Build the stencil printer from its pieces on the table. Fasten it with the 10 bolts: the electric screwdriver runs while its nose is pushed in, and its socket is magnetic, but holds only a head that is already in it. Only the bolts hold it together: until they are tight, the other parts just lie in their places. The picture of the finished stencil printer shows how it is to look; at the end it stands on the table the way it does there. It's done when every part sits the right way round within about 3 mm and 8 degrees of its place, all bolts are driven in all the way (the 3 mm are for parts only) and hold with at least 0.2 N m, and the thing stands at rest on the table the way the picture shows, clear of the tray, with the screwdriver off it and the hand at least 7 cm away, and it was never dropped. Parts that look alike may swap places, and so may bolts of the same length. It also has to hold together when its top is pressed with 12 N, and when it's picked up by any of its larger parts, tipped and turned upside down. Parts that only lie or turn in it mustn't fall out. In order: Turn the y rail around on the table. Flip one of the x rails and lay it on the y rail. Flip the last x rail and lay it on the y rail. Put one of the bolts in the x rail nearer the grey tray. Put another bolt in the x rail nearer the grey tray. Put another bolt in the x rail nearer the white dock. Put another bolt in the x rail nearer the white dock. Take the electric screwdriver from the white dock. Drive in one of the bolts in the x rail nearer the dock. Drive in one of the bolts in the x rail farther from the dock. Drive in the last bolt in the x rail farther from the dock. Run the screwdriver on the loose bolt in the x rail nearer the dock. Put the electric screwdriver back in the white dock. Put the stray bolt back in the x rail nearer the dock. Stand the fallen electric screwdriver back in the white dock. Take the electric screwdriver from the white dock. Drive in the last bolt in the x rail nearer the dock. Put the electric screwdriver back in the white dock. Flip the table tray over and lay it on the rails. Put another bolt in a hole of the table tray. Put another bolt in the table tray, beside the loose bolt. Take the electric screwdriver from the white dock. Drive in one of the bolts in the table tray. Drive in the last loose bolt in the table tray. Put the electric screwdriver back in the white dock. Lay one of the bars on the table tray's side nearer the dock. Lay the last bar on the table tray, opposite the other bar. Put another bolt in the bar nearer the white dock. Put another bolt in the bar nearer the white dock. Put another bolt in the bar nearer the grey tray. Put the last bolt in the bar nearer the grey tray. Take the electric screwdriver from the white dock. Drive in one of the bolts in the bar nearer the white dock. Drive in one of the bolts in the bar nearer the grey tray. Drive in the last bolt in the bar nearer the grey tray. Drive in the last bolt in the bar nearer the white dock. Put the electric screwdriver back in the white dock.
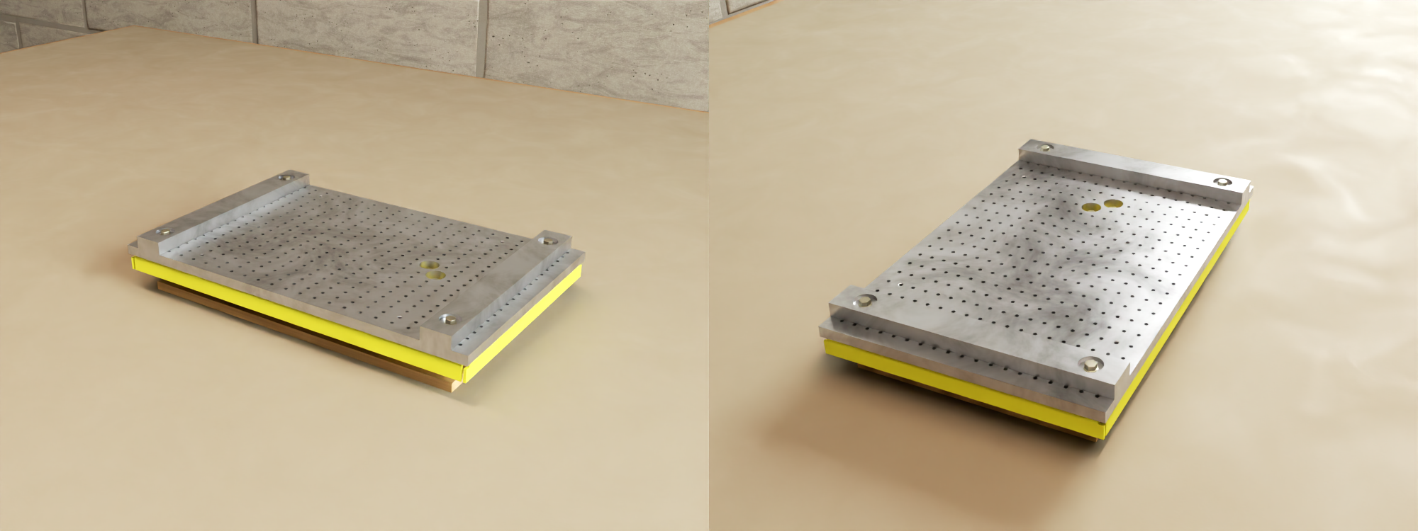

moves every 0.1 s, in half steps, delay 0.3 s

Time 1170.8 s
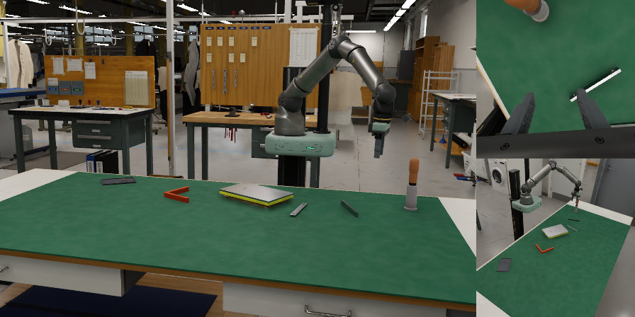C511 R638584687499600504460503409054e611483758

R569480487498488500500
R573492486498492500500
R571498486
R562500488500500500505
R552502490
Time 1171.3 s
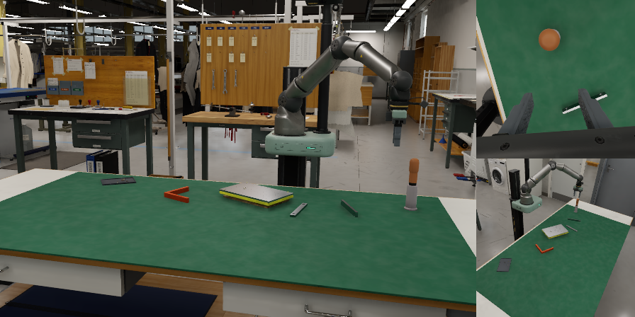C511 R654574684500600500476501403058e614484759

R539504493
R526502496500500500497
R515500497
hold
R500500500
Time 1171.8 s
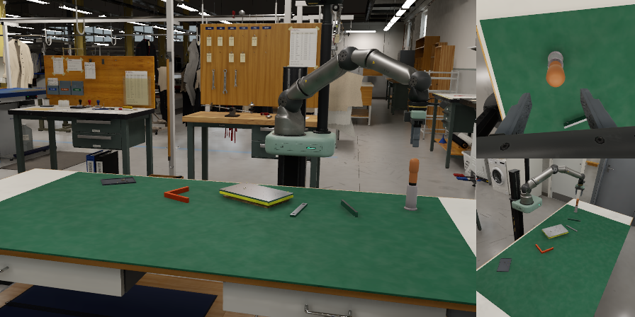C511 R668575681500600500477500403063e621495755

hold
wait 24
R500500500500500500503
R500506500
R500516500500500498492
R498534500
